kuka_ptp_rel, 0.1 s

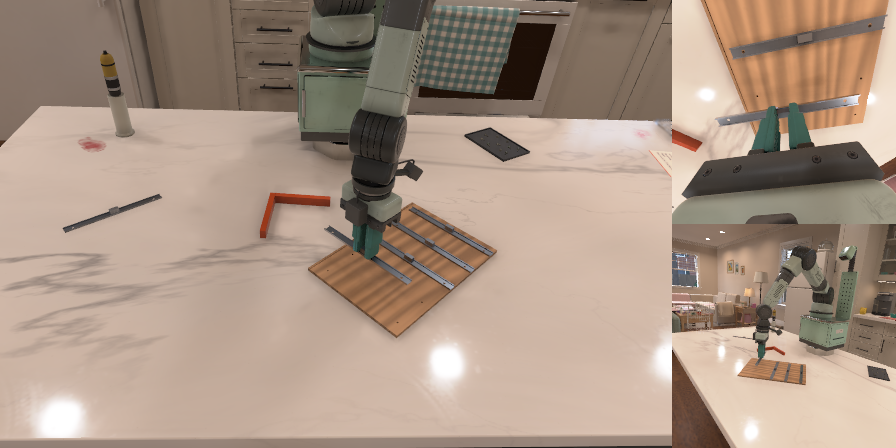R joints -19 56 -20 101 34 30 23, 490 5 65, 0 0 -100, 72 69 0, 17. Camera 1155 -93 649, -78 5 -62, 3 100 4

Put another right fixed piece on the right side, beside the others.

PTP_REL {A1 -1.11, A2 1.05, A3 -0.36, A4 -1.80, A5 -0.06, A6 0.94, A7 1.74}
GRIP(10.2)
